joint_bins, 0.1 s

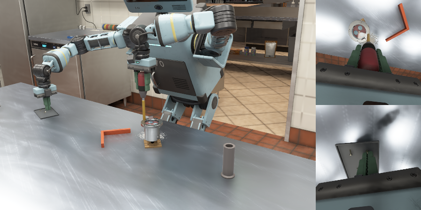R joints 96 72 -84 84 -95 74 113, 486 -523 15, 0 0 -100, -98 19 0, 2. L joints 150 36 -114 106 114 -80 64, 478 166 244, -1 0 -100, 2 -100 0, 36. Torso joints 388. Base. Camera 1440 1010 630, -73 -59 -34, -62 79 -3

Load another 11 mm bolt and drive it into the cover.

128 128 128 128 128 128 128 0 128 128 128 128 128 128 128 59 128 128 128 128
